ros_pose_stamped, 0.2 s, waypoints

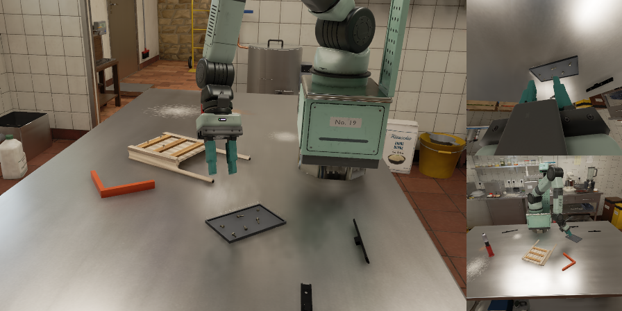R 278 289 95, -16 50 -85, -89 -44 -9, 36. Camera 167 1158 469, 9 -93 -36, -99 -11 3
pose: {position: {x: 0.2783, y: 0.2892, z: 0.0949}, orientation: {x: -0.824, y: 0.496, z: 0.207, w: 0.180}}
gripper: {position: 0.0362}

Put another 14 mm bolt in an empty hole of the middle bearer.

pose: {position: {x: 0.2433, y: 0.3154, z: 0.0776}, orientation: {x: -0.775, y: 0.517, z: 0.279, w: 0.232}}
